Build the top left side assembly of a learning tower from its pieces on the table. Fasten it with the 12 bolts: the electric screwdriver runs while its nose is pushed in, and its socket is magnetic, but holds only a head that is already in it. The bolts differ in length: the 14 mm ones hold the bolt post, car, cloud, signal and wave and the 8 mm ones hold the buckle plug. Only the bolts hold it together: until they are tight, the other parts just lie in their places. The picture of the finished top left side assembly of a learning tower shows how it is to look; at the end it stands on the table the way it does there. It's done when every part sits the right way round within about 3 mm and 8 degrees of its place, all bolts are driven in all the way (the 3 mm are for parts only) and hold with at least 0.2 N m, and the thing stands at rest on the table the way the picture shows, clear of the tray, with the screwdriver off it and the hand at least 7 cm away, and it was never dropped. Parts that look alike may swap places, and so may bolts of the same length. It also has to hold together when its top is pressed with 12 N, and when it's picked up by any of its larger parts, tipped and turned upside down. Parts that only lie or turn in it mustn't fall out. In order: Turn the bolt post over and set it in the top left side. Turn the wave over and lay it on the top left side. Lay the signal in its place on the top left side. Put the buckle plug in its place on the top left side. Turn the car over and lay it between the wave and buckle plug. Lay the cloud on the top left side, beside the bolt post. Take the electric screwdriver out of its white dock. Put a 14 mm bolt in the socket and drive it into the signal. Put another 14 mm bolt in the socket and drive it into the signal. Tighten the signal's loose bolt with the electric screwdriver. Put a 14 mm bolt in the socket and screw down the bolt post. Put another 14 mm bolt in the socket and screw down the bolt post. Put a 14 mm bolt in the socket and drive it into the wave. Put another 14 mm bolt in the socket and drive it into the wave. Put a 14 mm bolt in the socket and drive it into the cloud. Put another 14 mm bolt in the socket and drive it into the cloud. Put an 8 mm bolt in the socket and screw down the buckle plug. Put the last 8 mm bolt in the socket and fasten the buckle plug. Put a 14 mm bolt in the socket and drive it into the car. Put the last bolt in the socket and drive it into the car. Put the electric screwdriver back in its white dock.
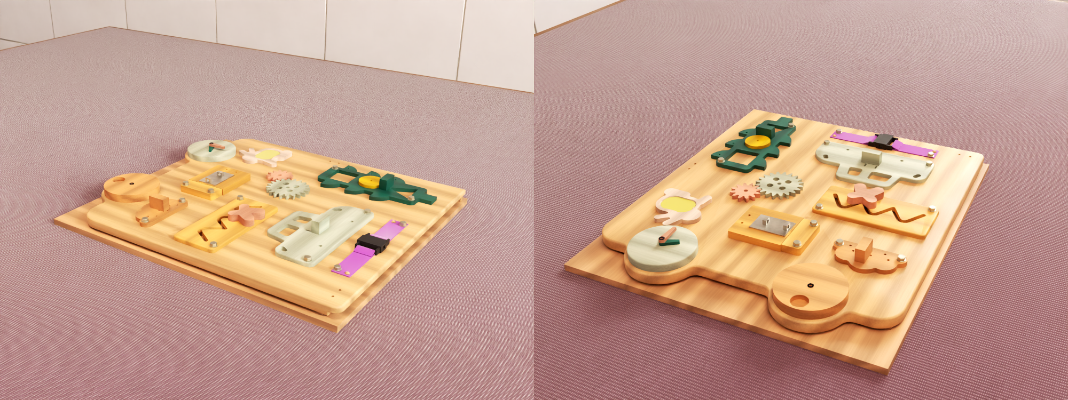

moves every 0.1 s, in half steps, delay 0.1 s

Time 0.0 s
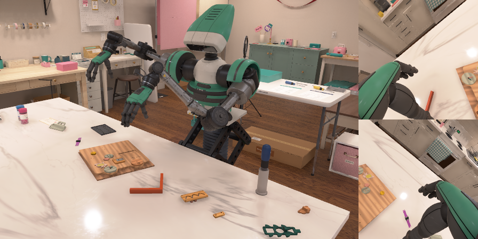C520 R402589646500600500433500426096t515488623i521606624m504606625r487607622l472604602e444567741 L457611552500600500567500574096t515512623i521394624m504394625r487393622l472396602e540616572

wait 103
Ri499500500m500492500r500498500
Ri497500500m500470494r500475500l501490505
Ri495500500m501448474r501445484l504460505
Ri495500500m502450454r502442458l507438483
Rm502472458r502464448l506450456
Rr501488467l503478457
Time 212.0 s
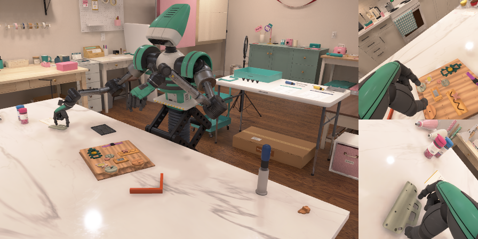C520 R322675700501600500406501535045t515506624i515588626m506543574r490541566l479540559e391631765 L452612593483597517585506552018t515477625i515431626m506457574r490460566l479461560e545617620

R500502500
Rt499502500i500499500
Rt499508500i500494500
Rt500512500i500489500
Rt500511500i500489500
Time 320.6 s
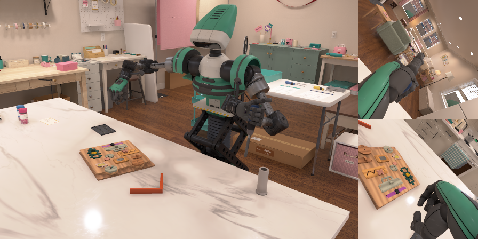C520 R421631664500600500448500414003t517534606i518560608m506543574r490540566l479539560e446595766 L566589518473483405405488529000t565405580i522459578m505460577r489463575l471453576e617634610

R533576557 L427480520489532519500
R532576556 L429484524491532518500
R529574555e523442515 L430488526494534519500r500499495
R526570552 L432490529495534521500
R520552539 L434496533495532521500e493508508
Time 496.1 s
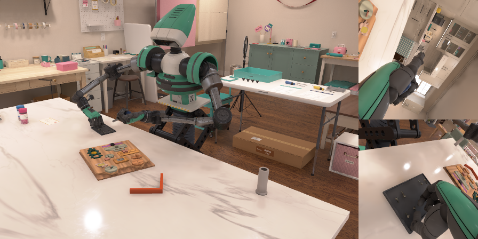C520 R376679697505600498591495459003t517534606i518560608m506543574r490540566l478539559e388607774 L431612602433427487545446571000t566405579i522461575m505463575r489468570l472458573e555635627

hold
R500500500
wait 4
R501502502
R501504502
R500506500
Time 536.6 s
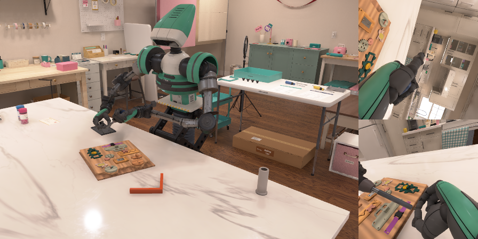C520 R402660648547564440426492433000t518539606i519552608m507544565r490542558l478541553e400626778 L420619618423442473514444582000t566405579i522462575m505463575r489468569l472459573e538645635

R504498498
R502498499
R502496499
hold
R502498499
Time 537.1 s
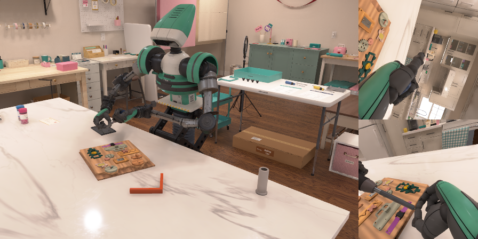C520 R403660647547564440426492433000t518539606i519552608m507544565r490542558l478541553e400626778 L420619618423442473514444582000t566405579i522462575m505463575r489468569l472459573e538645635

hold
R501498497
hold
hold
R503498501
hold
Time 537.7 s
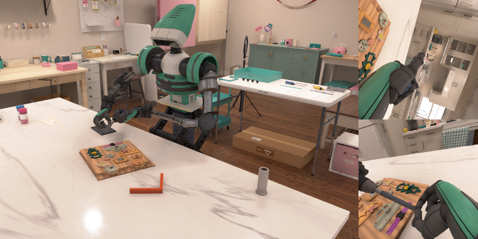C520 R403660647547564440426492433000t518539606i519552608m507544565r490542558l478541553e400626777 L420619618423442473514444582000t566405579i522462575m505463575r489468569l472459573e538645635

hold
hold
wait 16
R500498500
hold
R502498499
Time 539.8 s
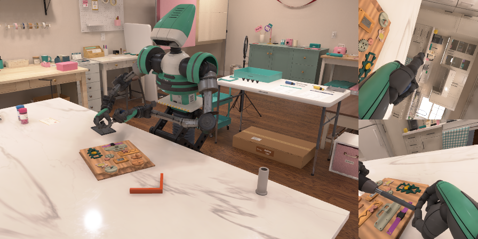C520 R403659647547564440426492433000t517539606i519552608m507544565r490542558l478541553e400626778 L420619618423442473514444581000t566405579i522462575m505463575r489468569l472459573e538645635

hold
R502498499
hold
R502498499
hold
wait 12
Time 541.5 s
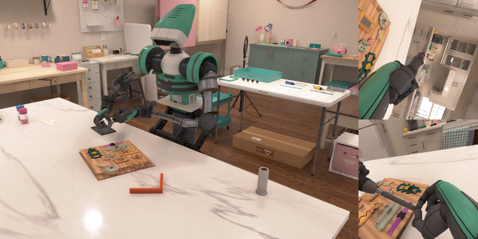C520 R403659647548564440426492433000t517539606i519552608m507544565r490542558l478541553e401627777 L420619618423442473514444582000t566405579i522462575m505463575r489468569l472459573e538645635

hold
Ri501496497
R501498502
R499500503
R496502504
R496504504
R496504504
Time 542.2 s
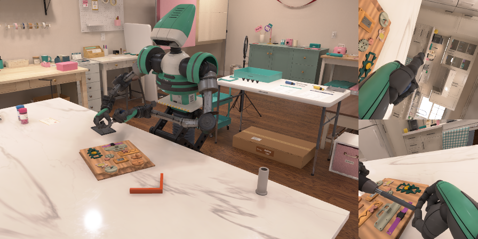C520 R403659647548564440426492433000t518539606i519552608m507544565r490542558l478541553e400626778 L420619618423442473514444581000t566405579i522462575m505463575r489468569l472459573e538645635

hold
hold
hold
hold
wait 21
R500502500t500502499i501497498
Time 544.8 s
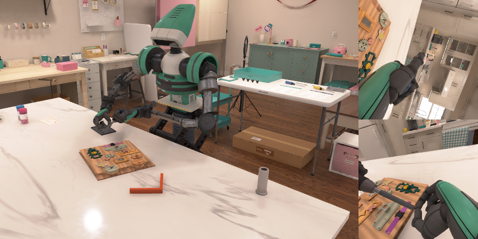C520 R402660648547564440426492433000t518539606i519552608m507544565r490542558l478541553e400626778 L420619618423442473514444581000t566405579i522462575m505463575r489468569l472459573e538645635

Rt500501499i500499499
R501500502t500499500i500501500
hold
Rt500497500i500502500 Ll500500498
Rt500497500i499503500
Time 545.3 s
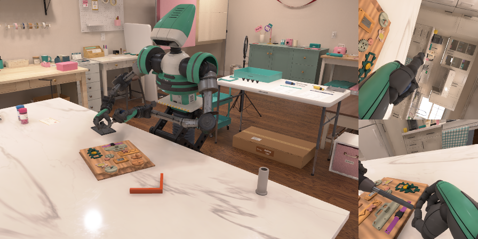C520 R402660648547564440426492433000t518538606i519553608m507544565r490542558l478541553e400626778 L420619618423442473514444582000t566405579i522462575m505463575r489468569l472459573e538645635

Rt500497500i499505500m500500502r500499502l500499501
Rt500499500m500499505r500500503
Ri500503500m500500502r500500504l500500502
Rt500499500i500503500m500500502r500500504l500500502
Rm500500502r500500503
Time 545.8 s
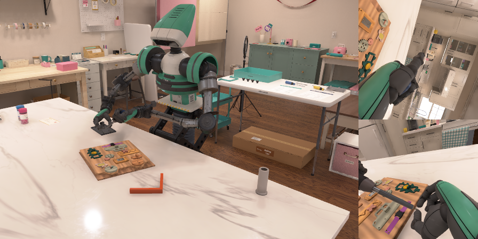C520 R402660648547564440426492433000t518535606i519558608m507544569r490541561l478540554e400626778 L420619618423442473514444582000t566405579i522462575m505463575r489468569l472459573e538645635

Rm500500505r500500502l500500502 L504494498
Rm500500505r500500502 L508488494
Rl501500502 L513482485498498496500
Rr500499501 L517476476494498492500e517480476
R495502509r500499501l500500501 L517470467487496482500
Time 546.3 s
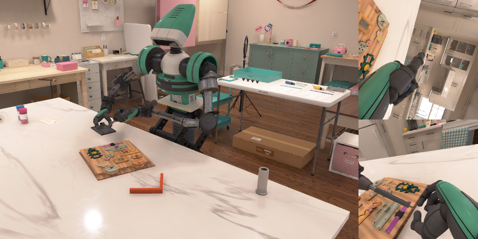C520 R402660648548564440426492433003t518534606i519560608m507544574r490541565l478540557e400626778 L421617616423442473513444582000t566405579i522462575m505463575r489468569l472459573e539644634

R488506521l500500501 L514468460480494472500
R484508526500496504500 L508470458475492468500
R485508519500492509500 L503474456471492465500
R494504487500486518500l500499501 L499480458471490465500
R510496453502478526500 L499486458473490464500
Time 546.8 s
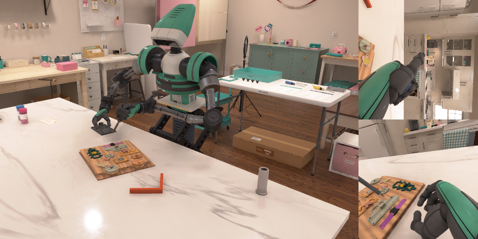C520 R399662652547566441428489431003t518534606i519560608m507544574r490540566l478540559e399621781 L424611606412458478496461592000t566405579i522462575m505463575r489468569l472459573e544636625

R521490425503472534500 L497494457472492462500e502464468
R526486409503470537500l501500500 L494500456471492463500
R528486403503470538500 L493508459473492464500
R529486405503470538500 L493516463475492468500
R529486405502470539500 L496526473481494476500
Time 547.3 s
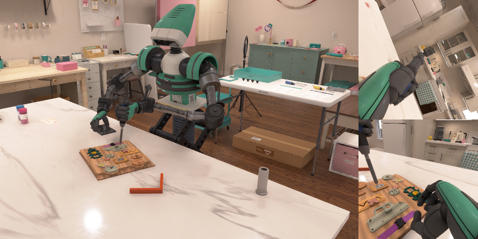C520 R404661633538580453454472416003t518534606i519560608m507544574r490540566l479539559e394625761 L422611594404484478480490597000t566405579i522462575m505463575r489468569l472459573e544628618

R529484405502470539500e490484394 L497534486490496485500
R529484405503470537500 L499532494496498493500
R527484406503470537500 L501524497
R527486411501470538500 L500512500499500498500
R526488418502474535500 L501502502
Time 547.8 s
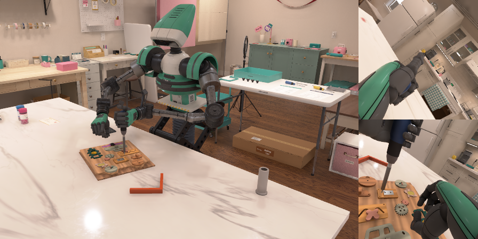C520 R412658607520591463492464407003t518534606i519560608m507544574r490540566l479539559e392620732 L422619590403494476476502597000t566405579i522462575m505463575r489468569l472459573e544628618

R521492438502480526500
R515494459499488516500
R508496480499494507500
R502498495499498503500
hold
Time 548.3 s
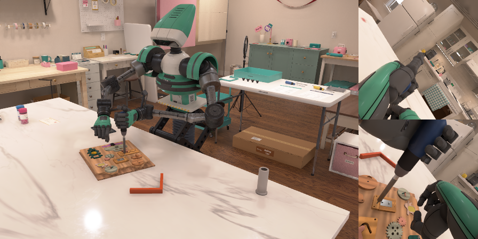C520 R416656593506594466515465407003t518534606i519560608m507544574r490540566l479539559e397615715 L422620590403495476476503597000t566405579i522462575m505463575r489468569l472459573e544628618

hold
hold
hold
hold
hold
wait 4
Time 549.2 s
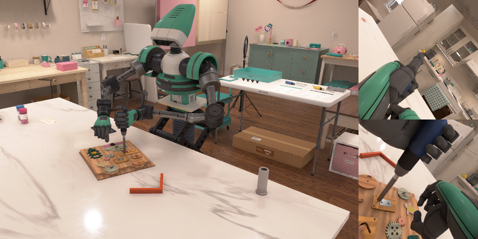C520 R416656593506594466515465407003t518534606i519560608m507544574r490540566l479539559e397615715 L422620590403495476476503597000t566405579i522462575m505463575r489468569l472459573e544628618

hold
hold
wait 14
L501500502
L503506505
L501508506
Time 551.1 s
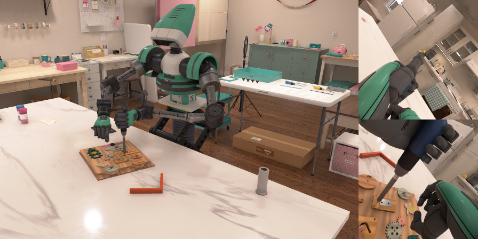C520 R416656593506594466515465407003t518534606i519560608m507544574r490540566l479539559e397615715 L422620590403494476476503597000t566405579i522462575m505463575r489468569l472459573e544628618

L500508504
L501506502
hold
hold
hold
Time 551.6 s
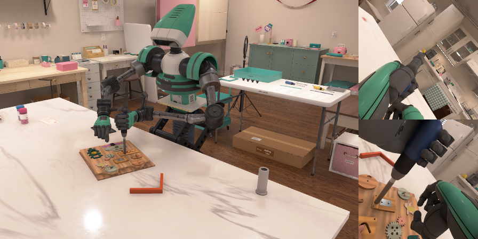C520 R416656593506594466515465407003t518534606i519560608m507544574r490540566l479539559e397615715 L422622591403495476476503597000t566405579i522462575m505463575r489468569l472459573e544629619

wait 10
L500500500
hold
L499502503
L499502503
hold
Li500499494
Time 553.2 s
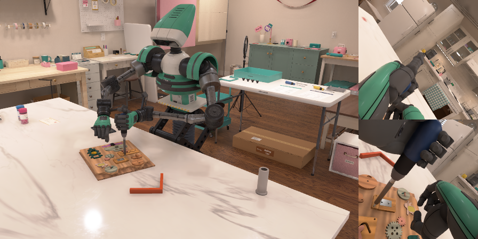C520 R416656593506594466515465407003t518534606i519560608m507544574r490540566l479539559e397615715 L422622591403495476476503597000t566405579i522462575m505463575r489468569l472459573e544629619

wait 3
L502500499
L502498499
L500496500
L501494502
Le498494496
hold
L500496500
hold
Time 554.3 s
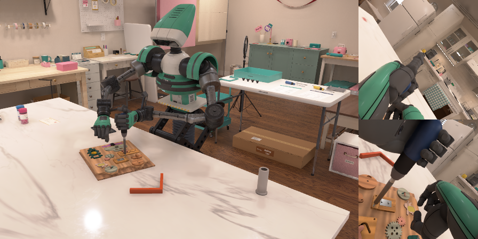C520 R416656593506594466515465407003t518534606i519560608m507544574r490540566l479539559e397615715 L422622591403495476476503597000t566405579i522462575m505463575r489468569l472459573e544628618

hold
hold
hold
hold
hold
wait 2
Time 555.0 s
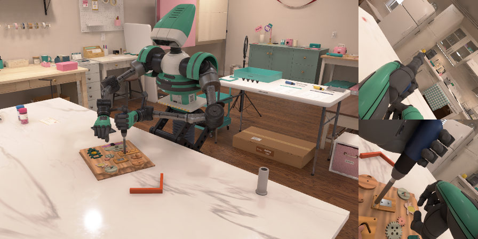C520 R416656593506594466515465407003t518534606i519560608m507544574r490540566l479539559e397615715 L422622591403495476476503597000t566405579i522462575m505463575r489468569l472459573e544628618

hold
hold
hold
hold
hold
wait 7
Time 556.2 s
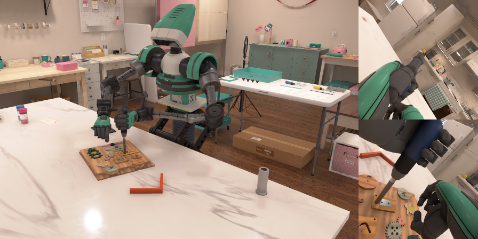C520 R416656593506594466515465407003t518534606i519560608m507544574r490540566l479539559e397615715 L422622591403495476476503597000t566405579i522462575m505463575r489468569l472459573e544628618

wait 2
L500500500
hold
L501502502
L501502502
L501502502
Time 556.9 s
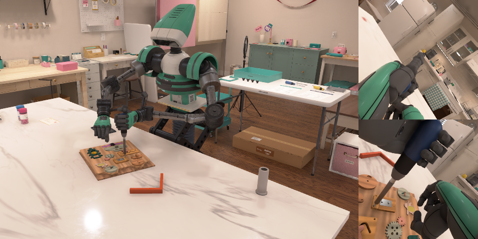C520 R416656593506594466515465407003t518534606i519560608m507544574r490540566l479539559e397615715 L422622591403494476476503597000t566405579i522462575m505463575r489468569l472459573e544628618

hold
hold
L500498500
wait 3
L501500502
L501502502
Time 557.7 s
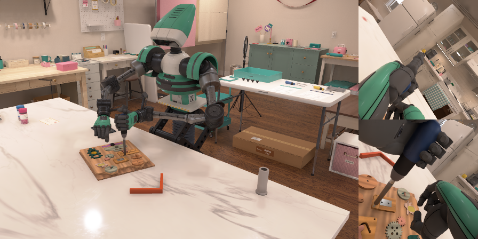C520 R416656593506594466515465407003t518534606i519560608m507544574r490540566l479539559e397615715 L422623591403495476476503597000t566405579i522462575m505463575r489468569l472459573e544628618

L500506500
L500506500
L501506502
L503506501
L502506499
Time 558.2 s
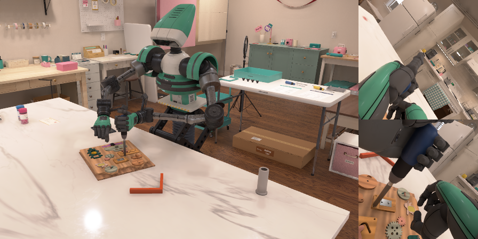C520 R416656593506594466515465407003t518534606i519560608m507544574r490540566l479539559e397615715 L422624591403494476476503597000t566405579i522462575m505463575r489468569l472459573e544629619

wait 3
L500504500
hold
hold
L500508500
L500510500
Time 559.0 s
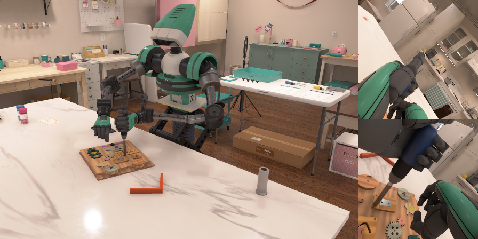C520 R416656593506594466515465407003t518534606i519560608m507544574r490540566l479539559e397615715 L422625591403495476476503597000t566405579i522462575m505463575r489468569l472459573e544629619

L500510500
L500510500
L499512498
hold
L500510500
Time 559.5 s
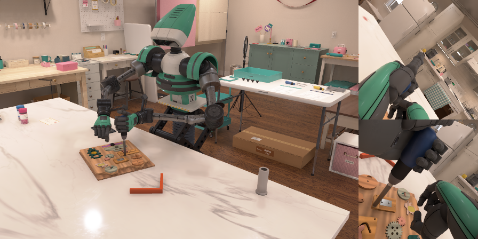C520 R416656593506594466515465407003t518534606i519560608m507544574r490540566l479539559e397615715 L421625591403495476476503597000t566405579i522462575m505463575r489468569l472459573e544629619

L500510500
hold
hold
hold
hold
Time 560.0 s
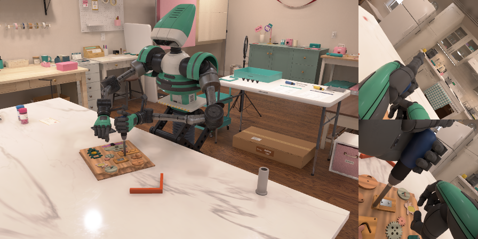C520 R416656593506594466515465407003t518534606i519560608m507544574r490540566l479539559e397615715 L421626591403496476476503597000t566405579i522462575m505463575r489468569l472459573e544629619

Le504540536
L500512500
L502512499
hold
hold
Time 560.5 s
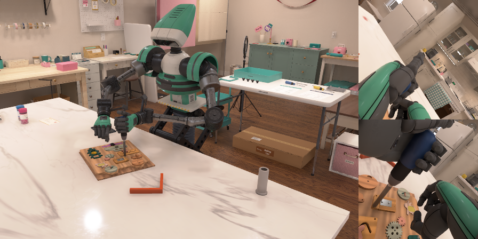C520 R416656593506594466515465407003t518534606i519560608m507544574r490540566l479539559e397615715 L421626591403496476476503597000t566405579i522462575m505463575r489468569l472459573e544634623

L502510499
L502512499
hold
hold
hold
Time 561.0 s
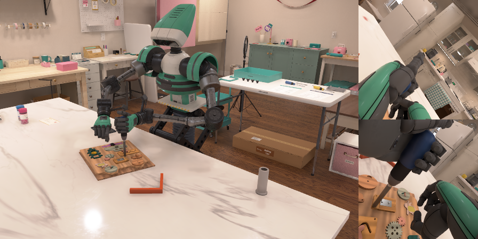C520 R416656593506594466515465407003t518534606i519560608m507544574r490540566l479539559e397615715 L421626591403496476476503597000t566405579i522462575m505463575r489468569l472459573e544634623

hold
hold
hold
hold
hold
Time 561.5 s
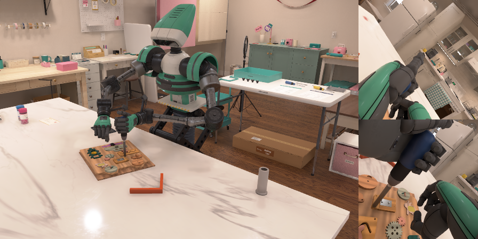C520 R416656593506594466515465407003t518534606i519560608m507544574r490540566l479539559e397615715 L421626591403496476476503597000t566405579i522462575m505463575r489468569l472459573e544634623

L500512500
hold
hold
hold
hold
